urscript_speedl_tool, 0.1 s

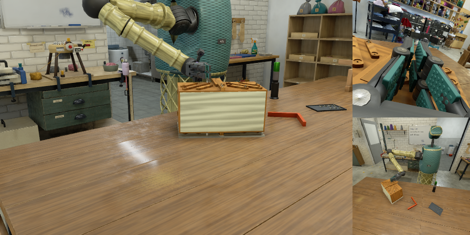R 111 172 1173, 23 -5 -97, -97 1 -23, 6. Base. Camera 387, 0 29 96, 100 1 0

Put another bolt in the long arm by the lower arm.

speedl(in_tool([-0.011, -0.004, 0.000, 0.00, 0.00, 0.00]), a=5)
rq_move(254)
set_base([0.000, 0.000, 0.00])
